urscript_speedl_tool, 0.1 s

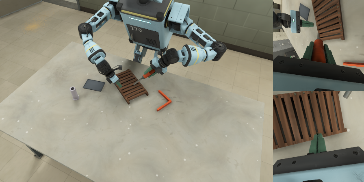R -120 1042 935, 44 90 0, 47 -23 -85, 2. L 75 902 910, -67 74 0, 74 67 -4, 29. Base. Camera 1118, 0 76 65, 100 0 0

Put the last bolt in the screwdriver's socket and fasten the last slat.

speedl(in_tool([0.091, 0.077, 0.037, -0.10, 0.28, 1.26]), a=5) # right
rq_move(255) # right
speedl(in_tool([-0.004, 0.003, 0.033, 0.16, 0.00, -0.12]), a=5) # left
rq_move(255) # left
set_base([0.000, 0.000, 0.00])
